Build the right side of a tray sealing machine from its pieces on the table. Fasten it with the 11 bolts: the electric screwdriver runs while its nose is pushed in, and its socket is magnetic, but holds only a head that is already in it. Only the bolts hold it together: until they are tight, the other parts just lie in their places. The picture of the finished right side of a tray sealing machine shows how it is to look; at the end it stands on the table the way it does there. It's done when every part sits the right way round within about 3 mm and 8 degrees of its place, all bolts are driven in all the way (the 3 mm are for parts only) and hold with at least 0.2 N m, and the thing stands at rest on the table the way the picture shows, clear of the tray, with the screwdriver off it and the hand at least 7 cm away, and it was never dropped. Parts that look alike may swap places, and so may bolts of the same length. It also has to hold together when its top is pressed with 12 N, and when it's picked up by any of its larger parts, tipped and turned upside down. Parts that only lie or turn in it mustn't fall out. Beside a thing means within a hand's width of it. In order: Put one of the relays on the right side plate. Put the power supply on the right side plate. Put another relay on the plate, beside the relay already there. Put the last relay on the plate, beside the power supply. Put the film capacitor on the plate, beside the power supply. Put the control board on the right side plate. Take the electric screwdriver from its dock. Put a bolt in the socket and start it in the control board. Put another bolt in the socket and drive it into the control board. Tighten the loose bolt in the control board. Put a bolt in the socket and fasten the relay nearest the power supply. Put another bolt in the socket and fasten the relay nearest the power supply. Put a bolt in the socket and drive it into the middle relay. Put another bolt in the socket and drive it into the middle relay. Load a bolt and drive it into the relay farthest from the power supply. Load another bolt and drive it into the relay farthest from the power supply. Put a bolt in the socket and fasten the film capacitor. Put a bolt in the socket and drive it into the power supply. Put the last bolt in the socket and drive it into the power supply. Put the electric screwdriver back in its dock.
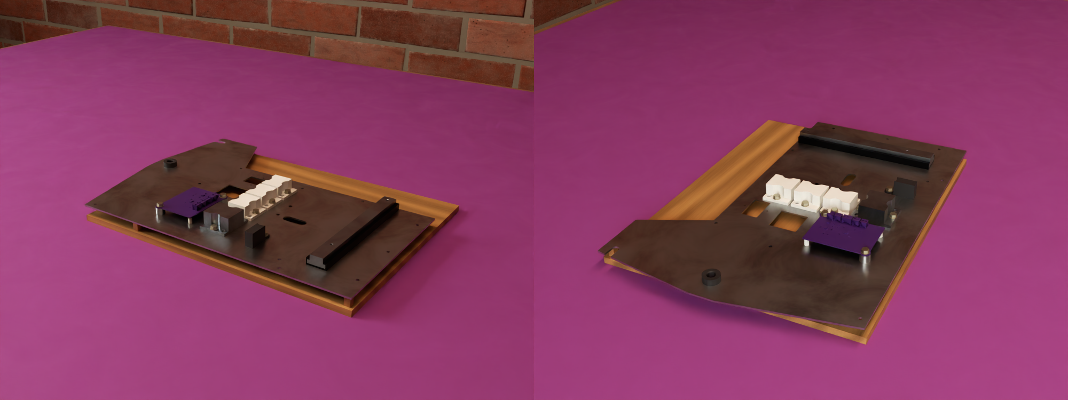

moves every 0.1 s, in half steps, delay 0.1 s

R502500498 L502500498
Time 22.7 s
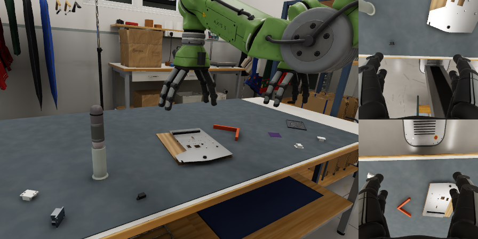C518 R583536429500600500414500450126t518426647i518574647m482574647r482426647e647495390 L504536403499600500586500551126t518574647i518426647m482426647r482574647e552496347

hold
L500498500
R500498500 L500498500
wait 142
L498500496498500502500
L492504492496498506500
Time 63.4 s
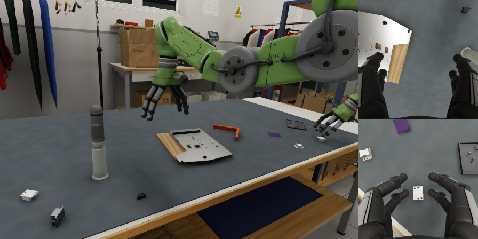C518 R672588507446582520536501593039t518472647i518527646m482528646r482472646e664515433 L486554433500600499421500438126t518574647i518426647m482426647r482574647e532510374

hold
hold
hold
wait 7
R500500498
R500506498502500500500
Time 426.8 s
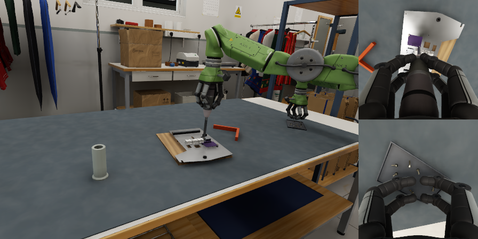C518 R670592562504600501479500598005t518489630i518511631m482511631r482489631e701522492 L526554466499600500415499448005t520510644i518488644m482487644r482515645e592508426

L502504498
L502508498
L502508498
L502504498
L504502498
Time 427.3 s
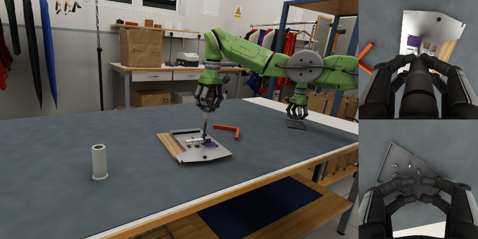C518 R670592562504600501479500598005t518489630i518511631m482511631r482489631e701522492 L526556466499600500415499448005t520510644i518488644m482487644r482515645e592509426

hold
hold
hold
hold
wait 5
L502496500
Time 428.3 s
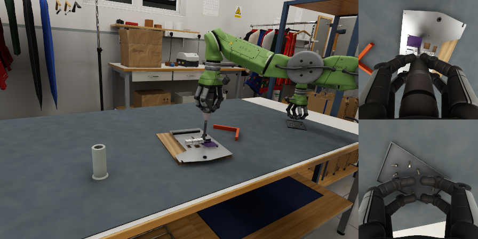C518 R670592562504600501479500598005t518489630i518511631m482511631r482489631e701522492 L526557466499600500415499448005t520510644i518488644m482487644r482515645e592510426

L502498500
L502500498
hold
hold
L504496500
hold
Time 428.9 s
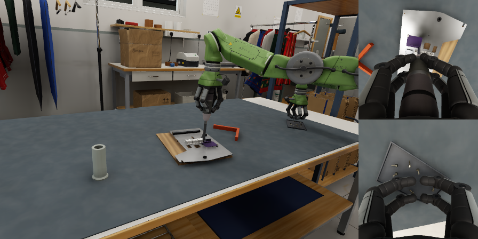C518 R670592562504600501479500598005t518489630i518511631m482511631r482489631e701522492 L526558466499600500415499448005t520510644i518488644m482487644r482515645e592510426

hold
hold
hold
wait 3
L502496498
hold
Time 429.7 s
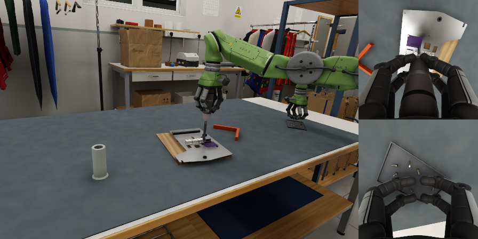C518 R670592562504600501479500598005t518489630i518511631m482511631r482489631e701522492 L526558466499600500415499448005t520510644i518488644m482487644r482515645e592510426

L502496498
hold
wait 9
L504498498
hold
L502496500
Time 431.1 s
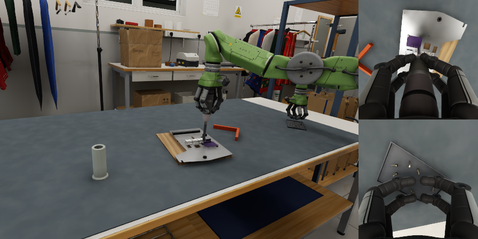C518 R670592562504600501479500598005t518489630i518511631m482511631r482489631e701522492 L526558466499600500415499448005t520510644i518488644m482487644r482515645e592510426

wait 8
L502496498
hold
L504498498
hold
hold
hold
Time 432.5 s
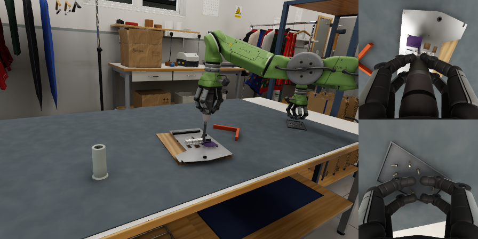C518 R670592562504600501479500598005t518489630i518511631m482511631r482489631e701522492 L526558466499600500415499448005t520510644i518488644m482487644r482515645e592510426

hold
hold
hold
hold
L502494498
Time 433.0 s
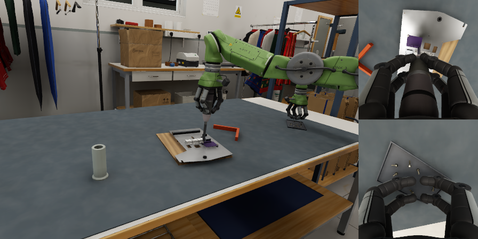C518 R670592562504600501479500598005t518489630i518511631m482511631r482489631e701522492 L526558466499600500415499448005t520510644i518488644m482487644r482516645e592511426

L502490500
L502484500
L504476498
L504474498
L504480498
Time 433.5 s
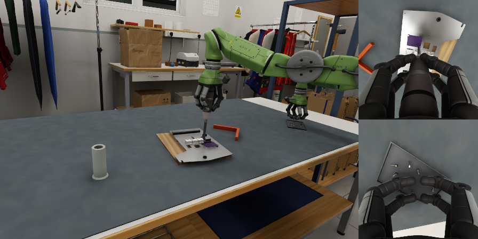C518 R670592562504600501479500598005t518489630i518511631m482511631r482489631e701522492 L526556466499600499415499448005t520510644i518488644m482487644r482515645e592509426

L502486500
hold
L502494500
hold
hold
